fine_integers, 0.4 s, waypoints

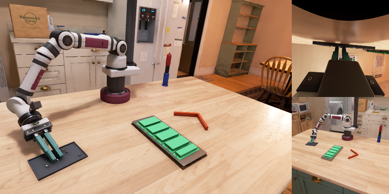R 363 -387 18, 86 28 -42, -31 95 1, 11. Camera 863 -447 431, -73 56 -39, 58 81 9
36316,-38656,1768,-3081,19832,2047,1064

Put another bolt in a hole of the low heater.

36440,-38744,1621,-3064,19833,2020,1064
